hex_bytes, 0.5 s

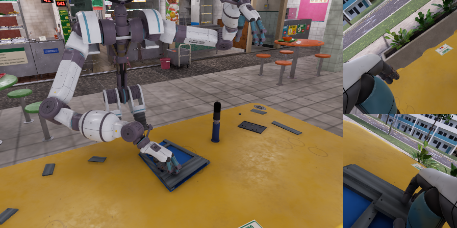R -26 684 857, 27 96 -1, 75 -22 -62, 20, tips 25 31 133, 26 87 135, 9 55 79. L 366 159 1193, 0 100 0, -43 0 90, 119, tips 21 14 152, 30 -130 154, 6 -130 154. Base. Camera 1458, -1 42 91, 100 3 0

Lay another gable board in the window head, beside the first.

800800800800800800CC68027B180C7F985480F800800800800800800800800800000800800800800800800800800800800800800
